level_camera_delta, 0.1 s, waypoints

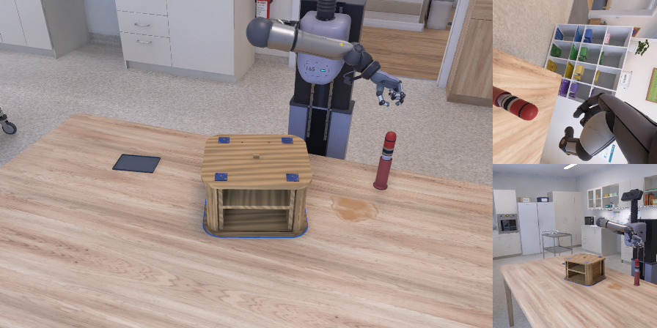R 455 621 1244, 15 68 -71, 98 0 21, 11, tips 14 23 91, 15 56 92, 5 37 62, -8 34 55. Base. Camera 912, 0 56 83, 100 -1 0

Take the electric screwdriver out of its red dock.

R502546501500501500501t500500500i499500500m500500500r500500500 B500500500
